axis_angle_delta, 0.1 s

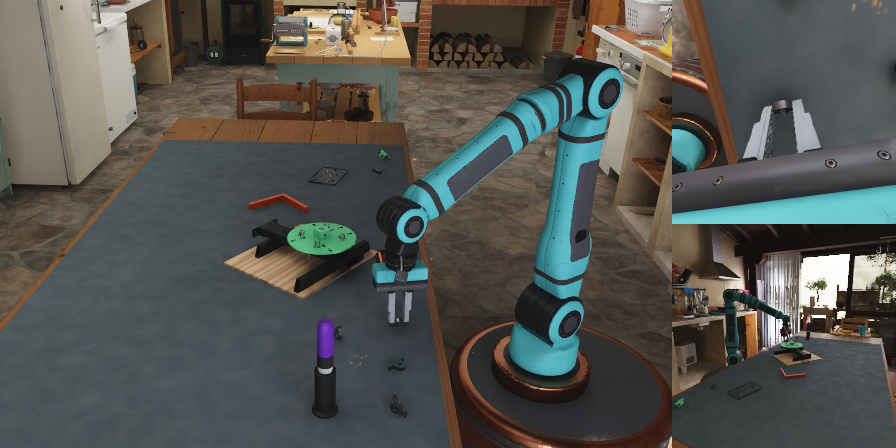R 470 300 38, -2 6 -100, 97 23 0, 21. Base. Camera 526 1553 846, 6 -90 -43, -100 -7 1

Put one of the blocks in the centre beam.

position: 0.2 -0.4 -0.6; rotation: 0.98 0.20 -0.03 20.0; gripper: 1.2
base: 0.0 0.0 0.0
